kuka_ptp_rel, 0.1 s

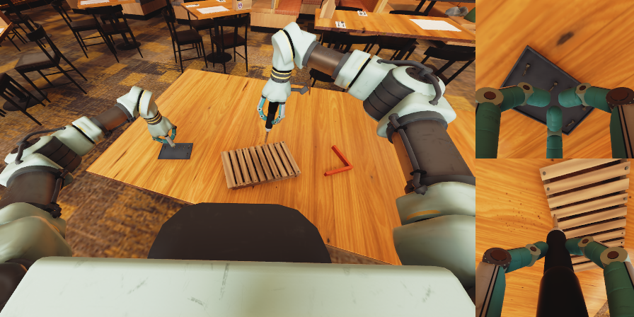R joints 92 21 -86 73 -126 115 44, 588 -112 196, -2 3 -100, -87 50 3, 22, tips 0 -17 146, 20 11 146, -16 8 147. L joints 67 45 -70 79 -138 98 -20, 587 323 46, 12 -5 -99, 92 -37 13, 12, tips 0 14 132, 12 -7 133, -12 -7 133. Torso joints 333. Base. Camera 101 3 598, 58 1 -81, 2 -100 0

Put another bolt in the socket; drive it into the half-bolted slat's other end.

R: PTP_REL {A1 -0.19, A2 0.05, A3 0.01, A4 0.11, A5 -0.06, A6 -0.15, A7 0.12}
R: GRIP(6.9)
L: GRIP(11.8)
